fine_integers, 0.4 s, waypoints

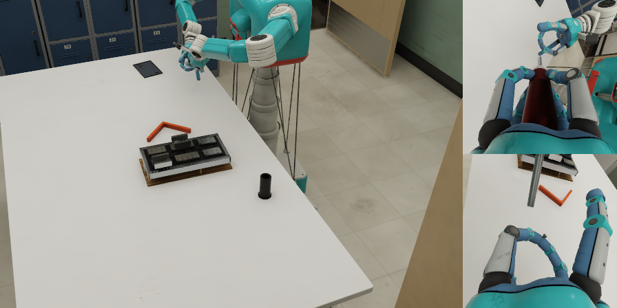R 363 18 134, 25 81 -53, 81 -47 -34, 0, tips 0 -5 111, 84 0 117, 0 4 111, -84 0 118. L 355 144 235, -8 -73 -68, 19 -68 70, 26, tips 0 21 122, 20 0 122, 0 -19 122, -19 0 122. Base. Camera 754 2011 1233, -22 -76 -61, -96 28 1
36274,1819,13415,-20489,-9392,-8310,0,0,-460,11080,8394,0,11732,0,393,11092,-8388,0,11768,35463,14403,23527,23237,1809,-1858,2617,0,2056,12210,1955,0,12210,0,-1902,12190,-1904,0,12167,0,0,0

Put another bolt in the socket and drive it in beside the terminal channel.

34687,4369,13410,-17993,-13284,-11145,0,0,-170,10840,8402,0,11724,0,-103,10753,-8380,0,11776,35463,14404,23602,23237,1808,-1852,1139,0,-539,10607,-1946,-600,9008,100,2101,8940,1796,-600,9367,19,-1,0
